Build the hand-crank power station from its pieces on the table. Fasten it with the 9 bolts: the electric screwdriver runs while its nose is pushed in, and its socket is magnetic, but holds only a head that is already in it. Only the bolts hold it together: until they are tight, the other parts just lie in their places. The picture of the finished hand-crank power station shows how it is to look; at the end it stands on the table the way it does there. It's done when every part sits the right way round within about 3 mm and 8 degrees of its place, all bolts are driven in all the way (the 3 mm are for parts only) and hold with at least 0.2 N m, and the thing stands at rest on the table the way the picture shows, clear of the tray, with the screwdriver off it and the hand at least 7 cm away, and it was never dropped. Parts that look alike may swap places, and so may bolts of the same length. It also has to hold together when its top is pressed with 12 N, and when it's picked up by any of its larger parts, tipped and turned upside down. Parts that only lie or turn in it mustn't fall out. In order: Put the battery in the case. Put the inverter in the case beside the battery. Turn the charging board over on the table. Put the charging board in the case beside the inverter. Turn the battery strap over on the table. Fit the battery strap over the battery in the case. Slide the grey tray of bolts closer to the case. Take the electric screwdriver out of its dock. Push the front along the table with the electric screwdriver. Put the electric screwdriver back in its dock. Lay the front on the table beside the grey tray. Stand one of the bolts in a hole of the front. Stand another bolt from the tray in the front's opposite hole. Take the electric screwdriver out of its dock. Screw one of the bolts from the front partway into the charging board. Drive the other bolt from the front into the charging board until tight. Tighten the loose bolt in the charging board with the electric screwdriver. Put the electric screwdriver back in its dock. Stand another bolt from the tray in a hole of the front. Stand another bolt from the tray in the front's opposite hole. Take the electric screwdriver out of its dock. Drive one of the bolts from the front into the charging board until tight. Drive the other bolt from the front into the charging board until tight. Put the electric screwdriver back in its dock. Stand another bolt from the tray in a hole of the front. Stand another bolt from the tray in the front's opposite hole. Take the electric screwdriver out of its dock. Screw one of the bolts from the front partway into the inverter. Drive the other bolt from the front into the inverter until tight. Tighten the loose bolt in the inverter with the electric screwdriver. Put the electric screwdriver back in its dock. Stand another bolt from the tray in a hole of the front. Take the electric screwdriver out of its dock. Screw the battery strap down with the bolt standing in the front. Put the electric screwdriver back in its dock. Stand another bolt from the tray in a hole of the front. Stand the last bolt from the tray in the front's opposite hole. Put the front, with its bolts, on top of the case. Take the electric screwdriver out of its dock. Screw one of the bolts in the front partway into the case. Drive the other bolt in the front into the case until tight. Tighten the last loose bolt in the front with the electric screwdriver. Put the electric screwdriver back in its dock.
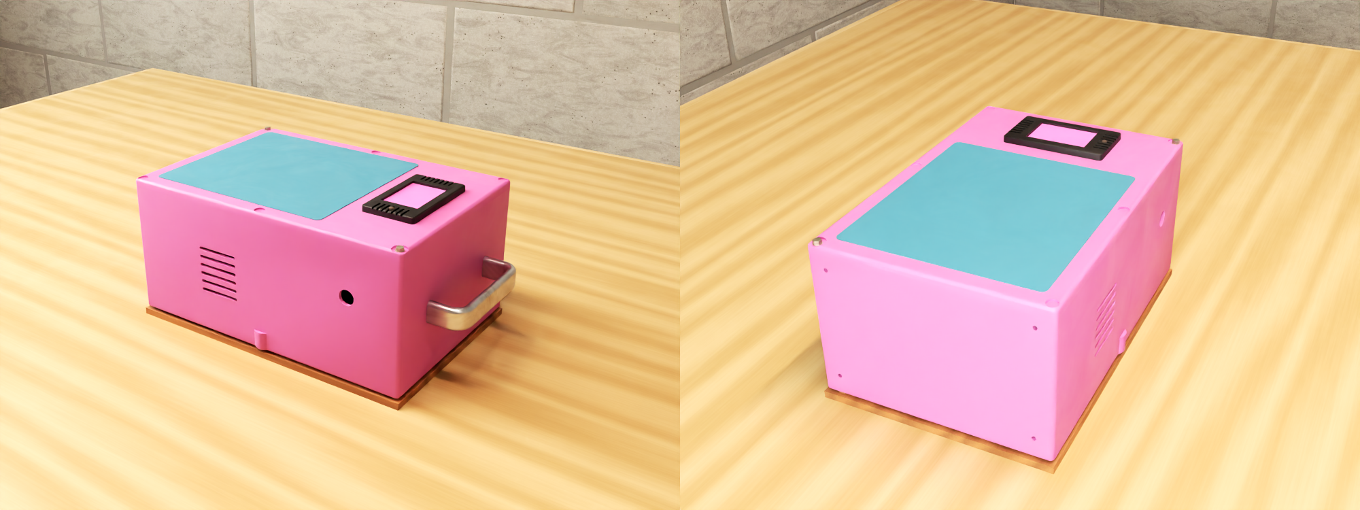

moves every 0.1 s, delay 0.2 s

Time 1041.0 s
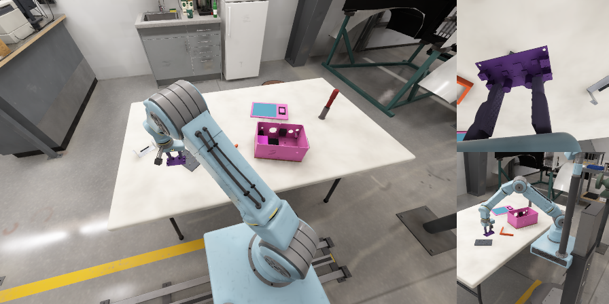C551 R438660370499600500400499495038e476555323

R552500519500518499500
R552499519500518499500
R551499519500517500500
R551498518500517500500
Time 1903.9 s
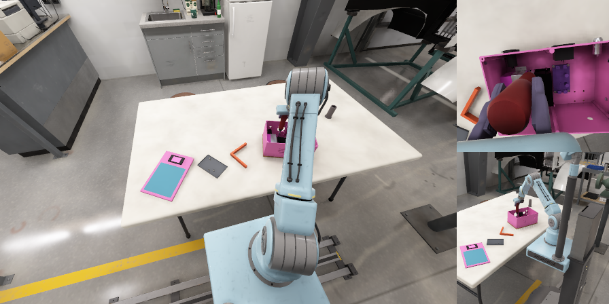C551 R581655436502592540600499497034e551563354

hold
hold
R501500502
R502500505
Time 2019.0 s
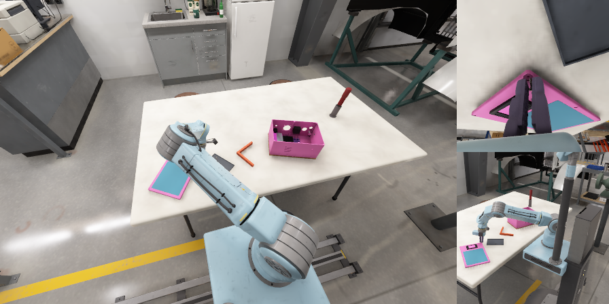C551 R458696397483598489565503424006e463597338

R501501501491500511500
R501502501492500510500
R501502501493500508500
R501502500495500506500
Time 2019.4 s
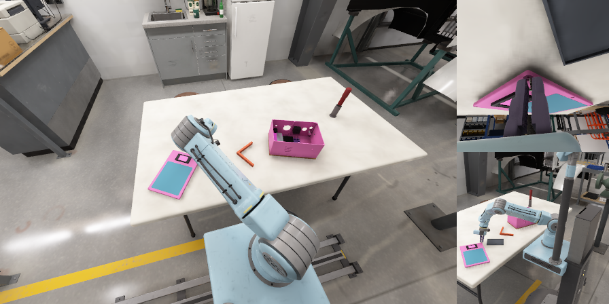C551 R459697397466591475564503423006e472598346

R501502501497500504500
hold
R500502500
hold
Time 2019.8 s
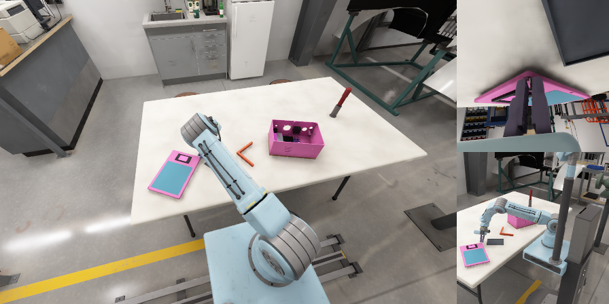C551 R459697397462588472564503423006e476599350

hold
hold
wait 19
R500499500
R500498500
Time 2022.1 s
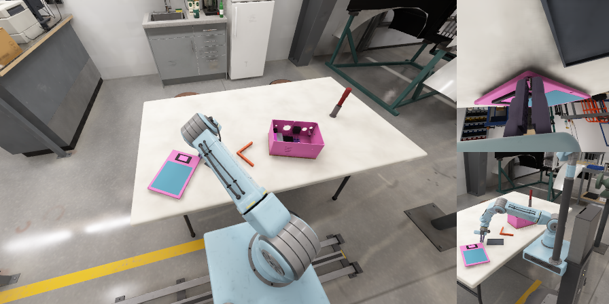C551 R459697397462588472564503423006e476599350

R500497500
R500496500501500499500
R500495500504500495500
R499494499508500490500
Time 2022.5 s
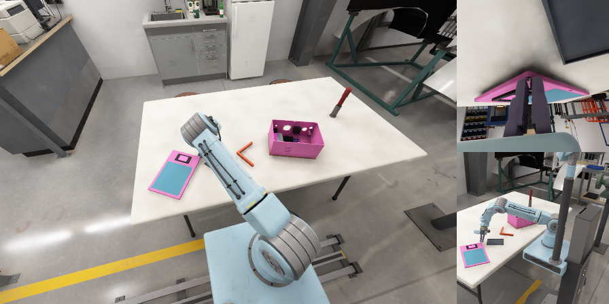C551 R459696397462588472564503423006e476598349

R497492499511500487500
R498492499513500485500
R499492499513500484500
R498492498512500485500e471502467
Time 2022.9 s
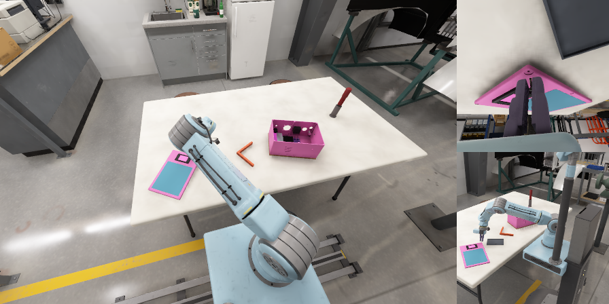C551 R458693397479597486564503424006e466594339

R499494499508500489500
R500498500504500495500
hold
hold
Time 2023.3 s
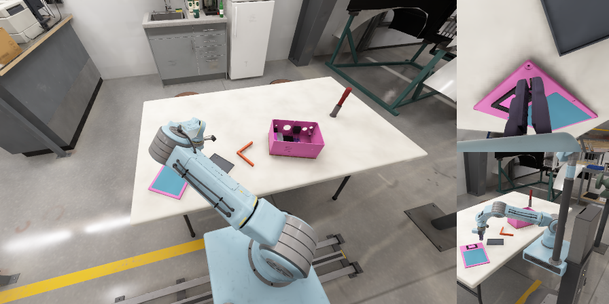C551 R458690397494600498565503424006e457594330

R499500499
hold
hold
hold
hold
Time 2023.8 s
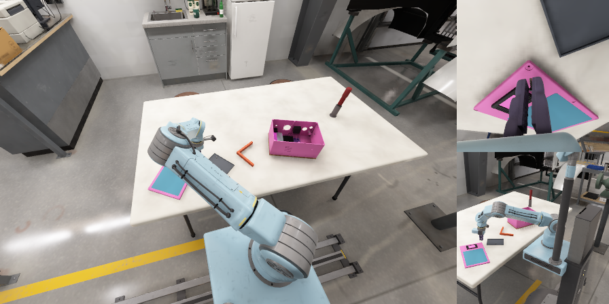C551 R458690396494600498565503424006e457594329

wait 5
R500501500
R500503501
R500505501
R500506501
R501506501
R501505501
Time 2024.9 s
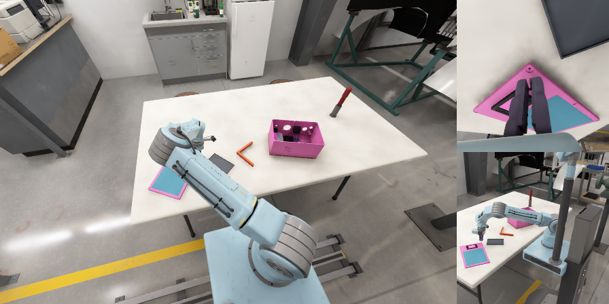C551 R458692397494600498565502424006e457596330

R501505500
R500505500
R500505500
R500504500
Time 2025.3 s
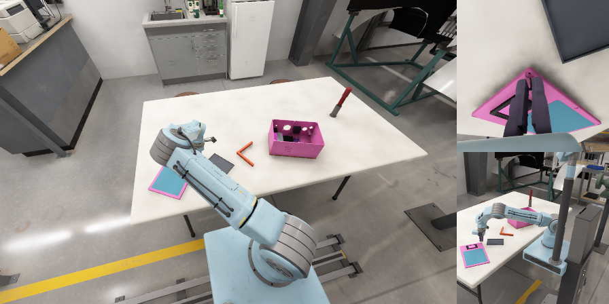C551 R458694397494600498565503424006e457597331

R501503500
hold
R500501500499500500500
R500502500497500502500
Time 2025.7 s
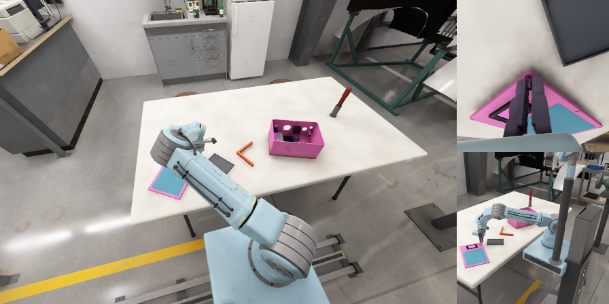C551 R458695397494600498565503424006e457598331

R499502500496500505500
R499501500495500507500
R500501500493500508500
R501501500492500510500
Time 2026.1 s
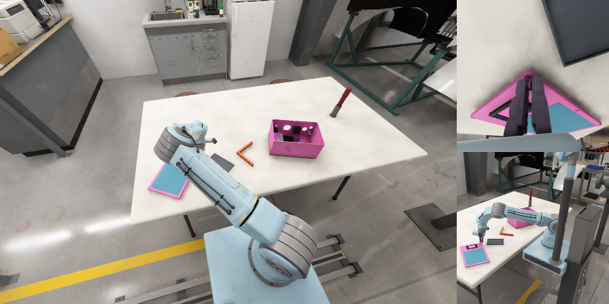C551 R458696397486599491564502424006e461597335

R501501501491500511500
R500501501491500511500
R500502502491500510500
R500502501492500509500
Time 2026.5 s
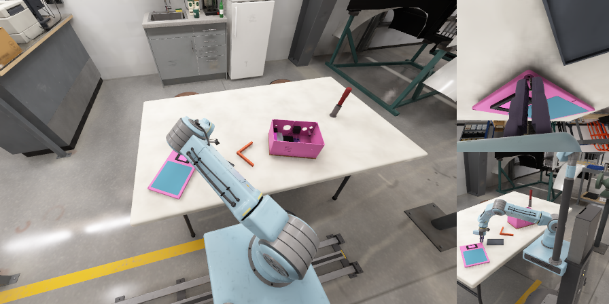C551 R458696397473594480564503423006e469597344

R501501500494500507500
R501502500496500505500
hold
hold
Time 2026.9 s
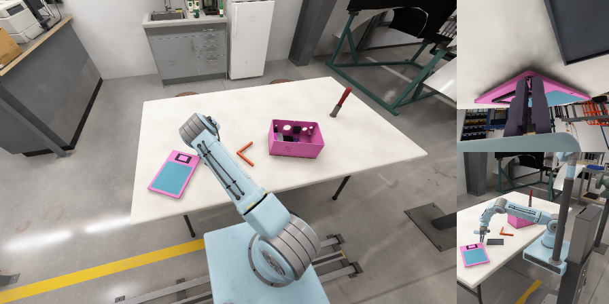C551 R459696397463588472564502423006e476598350

hold
hold
hold
hold
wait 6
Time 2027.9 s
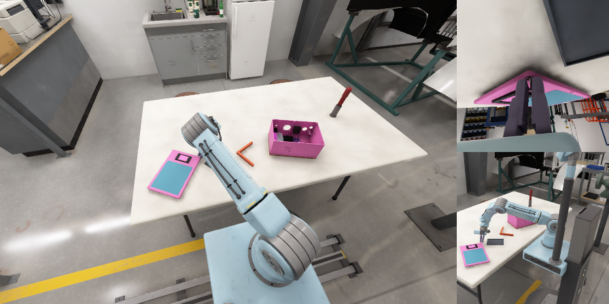C551 R459697397462588471564502423006e476599350

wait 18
R500499500
R500497500
R500496499
R500496499502500498500
R499494500506500493500
R498492499509500488500
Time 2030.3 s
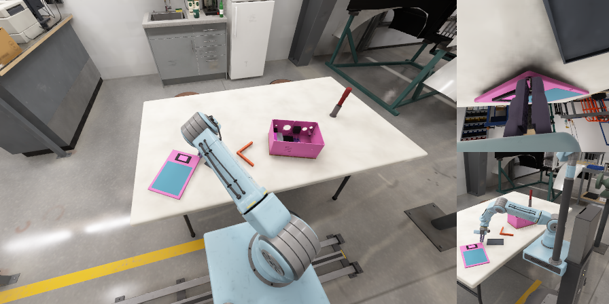C551 R459695397463588472564502423006e476597349

R498492499512500485500
R499492498513500484500e467496465
R498491498513500485500
R498492498511500487500
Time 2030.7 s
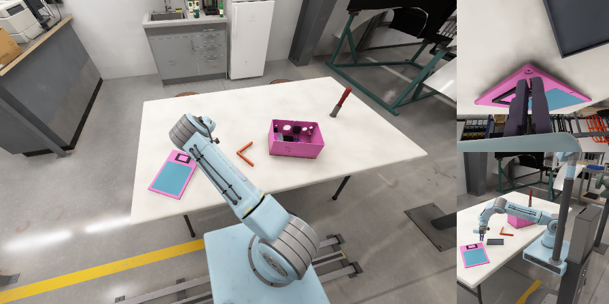C551 R458692397479597485564502423006e464594338

R499495499507500492500
hold
hold
hold
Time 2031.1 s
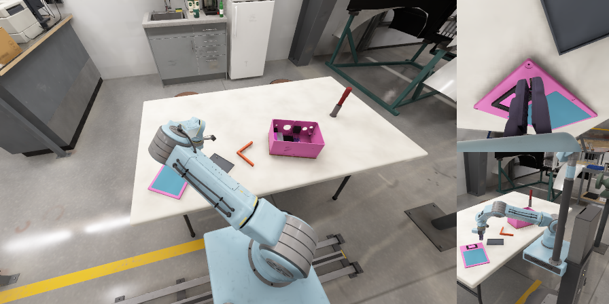C551 R458689396494600498564502423006e457593329

hold
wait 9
R500503500
R501506501
R501507501
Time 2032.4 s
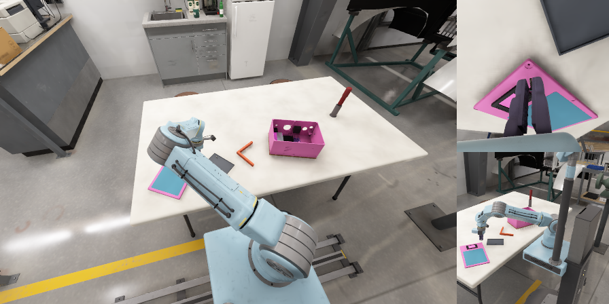C551 R458690396494600498564502424006e457594329

R501507501
R501506500
R502506500
R501506500
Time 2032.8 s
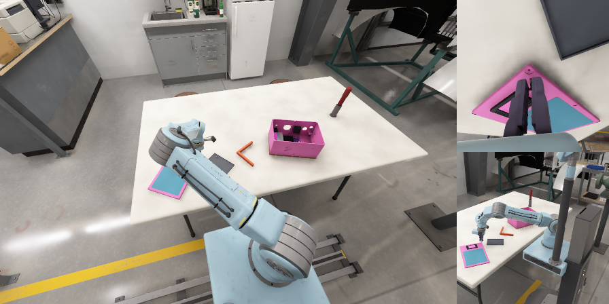C551 R458693396494600498564502424006e457596330

R500505501
R500503501
R500502500
R500502500
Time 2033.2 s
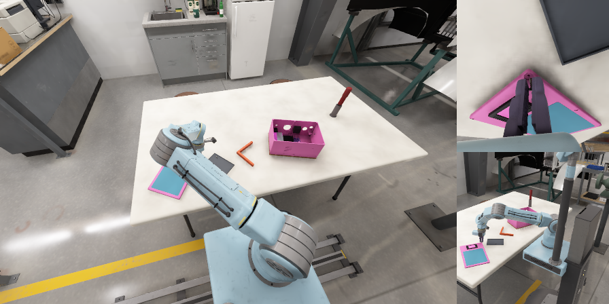C551 R458694397494600498564502424006e457597331

R500502500
R500502500499500501500
R500502500497500503500
R500502500495500506500
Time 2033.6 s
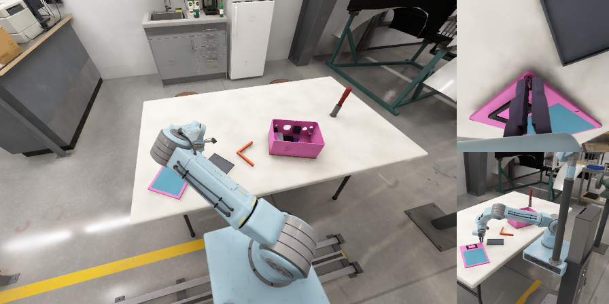C551 R458695397494600497564502424006e458597331

R500501501494500508500
R500501501492500509500
R501500500491500510500
R501501500491500511500
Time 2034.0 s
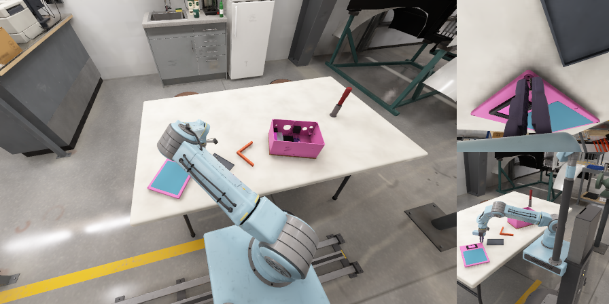C551 R458695397483598488564502423006e463596338

R500501501491500511500
R500502501492500509500
R501503501493500508500
R501502500495500506500
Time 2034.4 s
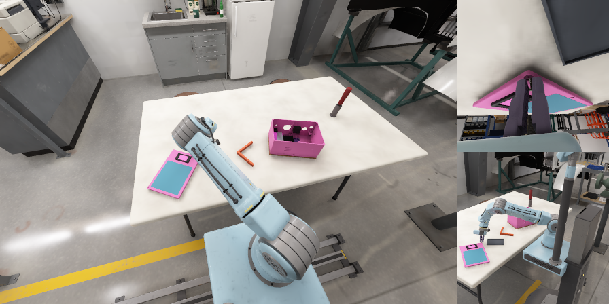C551 R459696397468592476564502423006e472597346

R501502500497500504500
hold
hold
R500501500500500500500
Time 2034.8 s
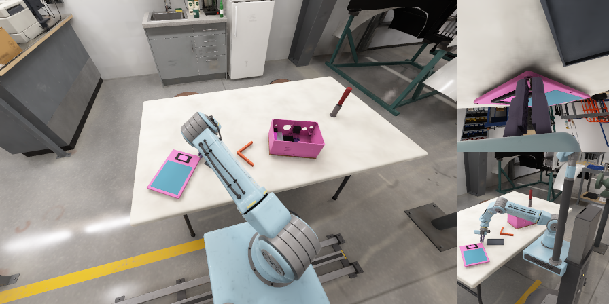C551 R459696397462588471564502423006e476598350

hold
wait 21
R499499500
R499497500
R500496500501500499500
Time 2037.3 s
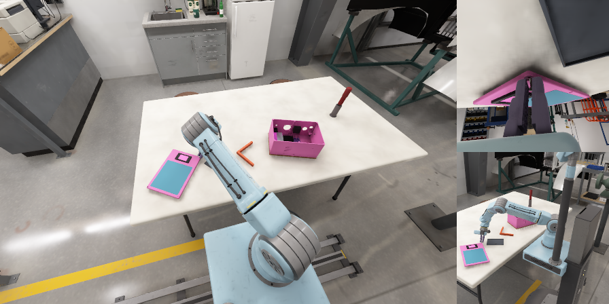C551 R459696397462588471564502423006e477598350

R500495500503500497500
R499495500507500492500
R498493499510500487500
R498492498512500484500
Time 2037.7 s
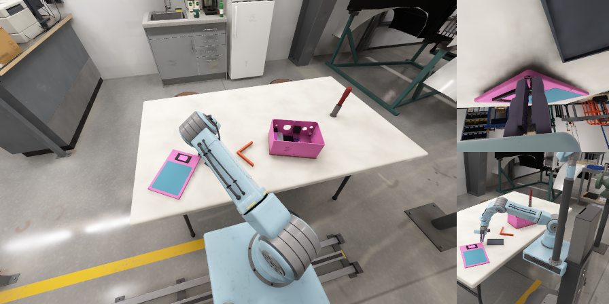C551 R459694397467591476564503423006e473595347

R498491499513500484500
R498492499512500485500e470500467
R499494499510500488500
R499497499506499493500
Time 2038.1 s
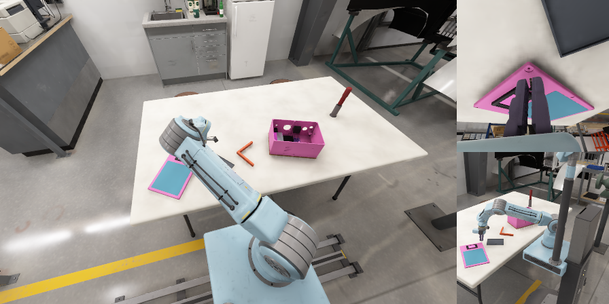C551 R458691396488599493564502423006e461593334

hold
hold
hold
hold
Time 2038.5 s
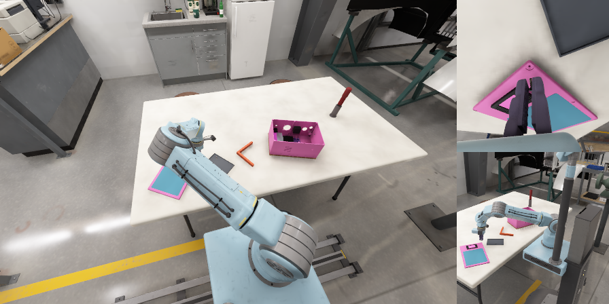C551 R458690396495600498565502424006e457594330

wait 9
R500501500
R501503501
R501505501
R501506501
R500506500
R500506500
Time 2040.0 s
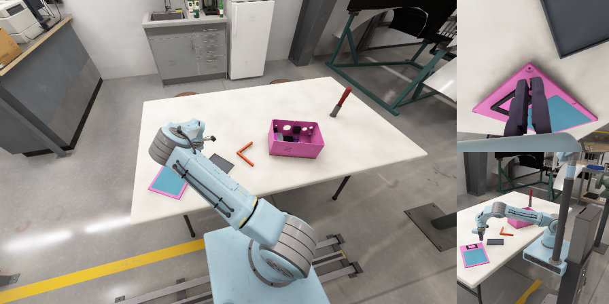C551 R458692396495600498565502424006e457595330

R501505500
R501505501
R501504500
R500503500
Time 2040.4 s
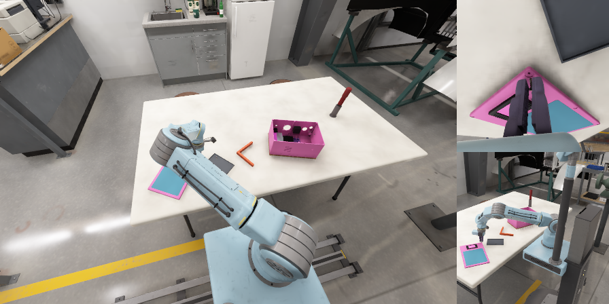C551 R458694397495600498565502424006e457597331

R500502500
R500502501
R500502501500500501500
R500502500498500503500
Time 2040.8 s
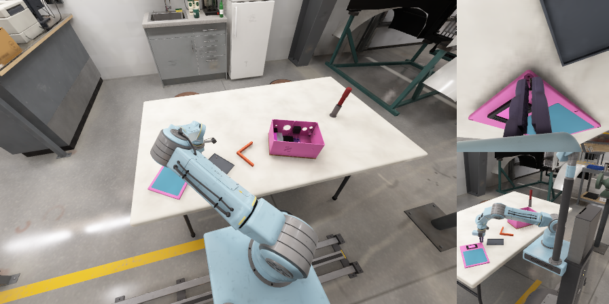C551 R458695397495600498565502424006e457598331

R500502500496500505500
R500501500495500507500
R500500501493500508500
R500500500492500510500
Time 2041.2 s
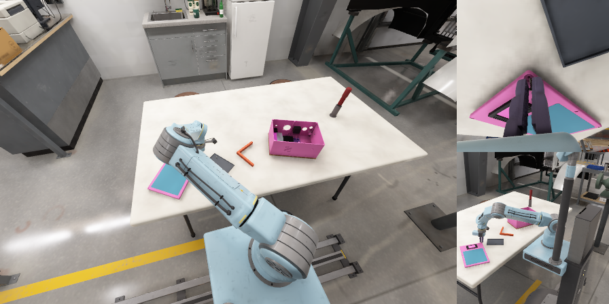C551 R458696397489599494565502424006e461597335

R501501500491500511500
R501501500491500511500
R501502501491500510500
R501502501493500509500
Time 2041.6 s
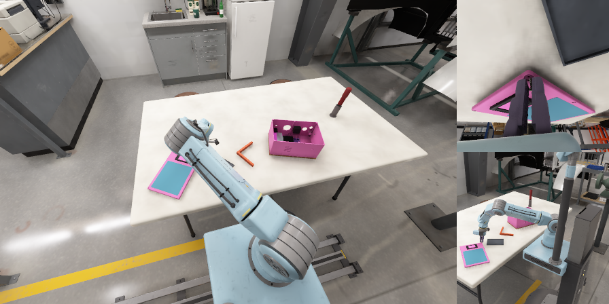C551 R459696397474595482564503424006e470596344

R501502500494500507500
R501502500496500505500
hold
hold
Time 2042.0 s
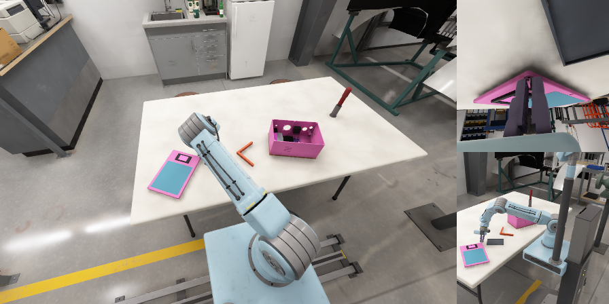C551 R459696397463589472564503423006e476598350

R500501500500500500500
hold
hold
hold
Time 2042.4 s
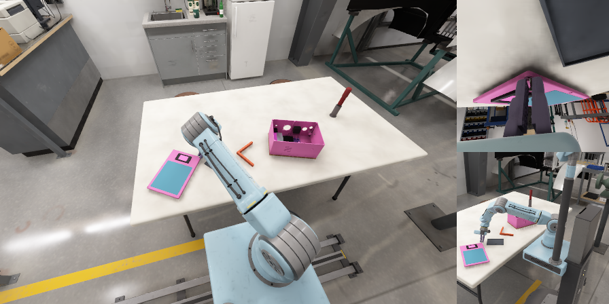C551 R459697397462588472564503423006e477598350

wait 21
R499500499
R499498499
R499496500
R500496500500500499500
R500496500503500495500
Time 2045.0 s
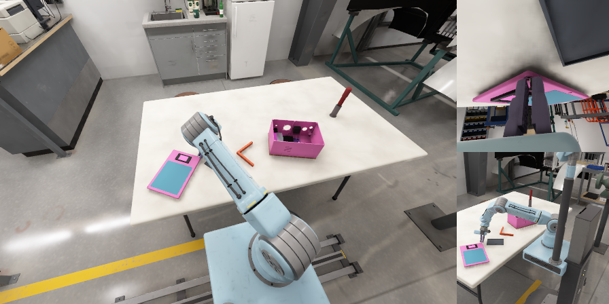C551 R459696397462588472564503423006e476597350

R499495499508500490500
R498493498512500486500
R498492499513500484500
R499491500513500485500e468498465
